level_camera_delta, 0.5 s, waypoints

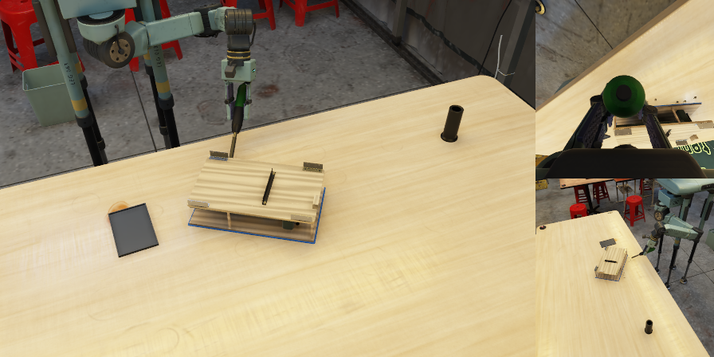R -105 861 1197, -4 93 -37, 96 -6 -26, 30. Base. Camera 1713, -2 68 73, 100 3 0

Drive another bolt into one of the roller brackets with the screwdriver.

R496500487500502499471 B500500500
